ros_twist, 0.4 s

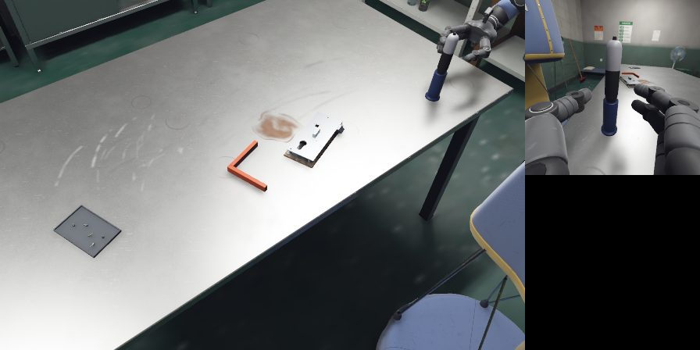R 675 -279 145, -29 95 -5, 96 29 0, 70, tips 0 -47 177, 15 45 178, -15 45 178. Base. Camera -160 838 997, 58 -30 -76, -46 -89 0

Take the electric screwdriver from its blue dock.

twist: {linear: {x: -0.025, y: 0.069, z: 0.003}, angular: {x: 0.01, y: 0.01, z: 0.00}}
gripper: {position: 0.040}
thumb: {thumb_x: 0.000, thumb_y: 0.052, thumb_z: -0.010}
index: {index_x: 0.000, index_y: -0.040, index_z: -0.006}
middle: {middle_x: 0.000, middle_y: -0.041, middle_z: -0.006}
cmd_vel: {linear: {x: 0.000, y: 0.000}, angular: {z: 0.000}}
